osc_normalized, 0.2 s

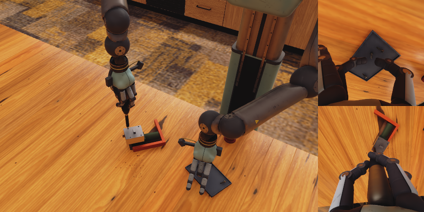R 538 -286 972, -1 -2 -100, 19 98 -2, 25, tips 0 -10 144, 23 2 146, 0 33 146, -23 -1 145. L 518 44 783, 5 1 -100, -98 -21 -5, 15, tips 0 17 129, 23 -101 131, 0 -15 131, -23 -102 129. Base. Camera 1121 245 1679, -61 -39 -69, -54 84 0

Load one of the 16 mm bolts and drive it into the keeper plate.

[0.008, -0.002, -0.001, 0.000, 0.000, 0.000, 0.83, 0.000, 0.000, 0.000, 0.000, 0.000, 0.000, 0.000, 0.000, 0.000, 0.000, 0.000, 0.000, 0.000, 0.000, 0.000, 0.000, 0.000, 0.000, 0.76, 0.000, 0.000, 0.000, 0.000, 0.000, 0.000, 0.000, 0.000, 0.000, 0.000, 0.000, 0.000, 0.000, 0.000, 0.000]
